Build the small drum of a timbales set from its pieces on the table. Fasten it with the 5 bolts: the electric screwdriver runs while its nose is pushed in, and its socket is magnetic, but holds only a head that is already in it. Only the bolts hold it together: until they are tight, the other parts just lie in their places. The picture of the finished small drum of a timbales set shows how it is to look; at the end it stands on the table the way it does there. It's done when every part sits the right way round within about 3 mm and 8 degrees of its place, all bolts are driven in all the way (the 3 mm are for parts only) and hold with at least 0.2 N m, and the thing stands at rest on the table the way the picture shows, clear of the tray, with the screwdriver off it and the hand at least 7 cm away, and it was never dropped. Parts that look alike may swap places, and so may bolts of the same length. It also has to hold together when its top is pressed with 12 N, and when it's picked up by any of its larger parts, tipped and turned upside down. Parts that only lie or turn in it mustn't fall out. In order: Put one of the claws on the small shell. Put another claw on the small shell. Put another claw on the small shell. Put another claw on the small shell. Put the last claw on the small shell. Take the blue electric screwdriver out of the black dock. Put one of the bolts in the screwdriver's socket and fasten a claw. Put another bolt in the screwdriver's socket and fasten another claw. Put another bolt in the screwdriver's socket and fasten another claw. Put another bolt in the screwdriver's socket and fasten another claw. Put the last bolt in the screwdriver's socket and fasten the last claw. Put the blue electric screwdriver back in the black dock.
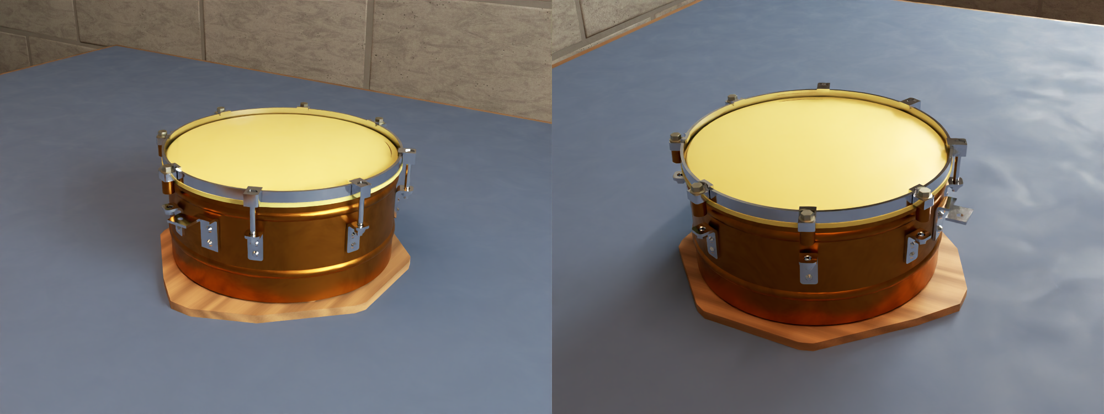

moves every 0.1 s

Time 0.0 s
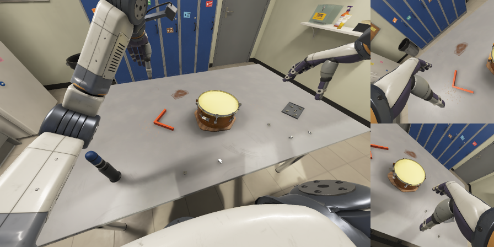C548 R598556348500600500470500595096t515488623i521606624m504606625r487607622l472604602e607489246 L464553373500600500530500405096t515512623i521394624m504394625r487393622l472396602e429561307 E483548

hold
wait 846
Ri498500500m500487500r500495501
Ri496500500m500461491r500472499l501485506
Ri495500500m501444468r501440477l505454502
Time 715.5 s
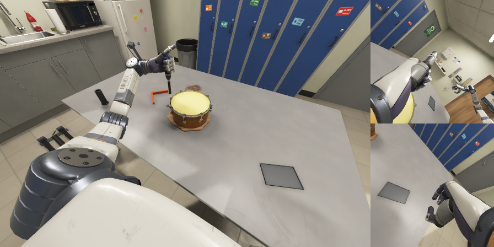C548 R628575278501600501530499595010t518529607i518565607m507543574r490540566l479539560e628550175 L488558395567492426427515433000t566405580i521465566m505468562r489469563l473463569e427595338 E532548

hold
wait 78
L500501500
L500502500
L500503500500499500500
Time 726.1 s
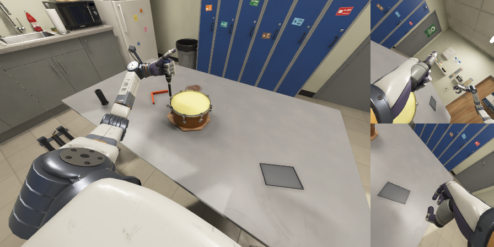C548 R628575278501600501530499595010t518529607i518565607m507543574r490540566l479539560e628550176 L488561395567492426428515432000t566405580i521465566m505468562r489469563l473463569e427597337 E532548

L500502499
L500502499
L500502500
L500502500
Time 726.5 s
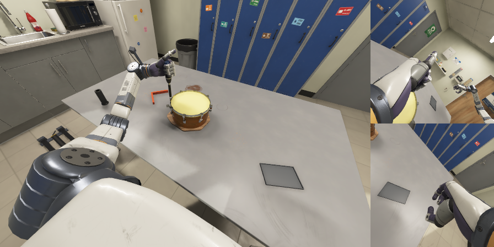C548 R628575278501600501530499595010t518529607i518565607m507543574r490540566l479539560e628550176 L488562395567492426428515432000t566405580i521465566m505468562r489469563l473463569e427597337 E532548

hold
hold
L500500500
L500501500
L500501499
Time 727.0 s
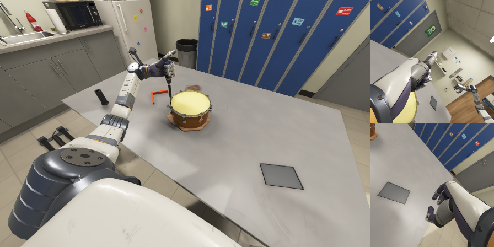C548 R628575278501600501530499595010t518529607i518565607m507543574r490540566l479539560e628550176 L488563395567492426428515432000t566405580i521465566m505468562r489469563l473463569e427598337 E532548

hold
hold
L500500500
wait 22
L500502500
L500505500
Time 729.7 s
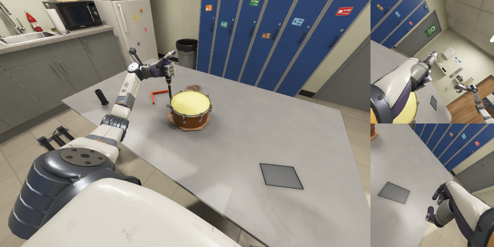C548 R628575278501600501530499595010t518529607i518565607m507543574r490540566l479539560e628550176 L488563395567492426428515432000t566405580i521465566m505468562r489469563l473463569e427598337 E532548

L500507500
L500508501
hold
hold
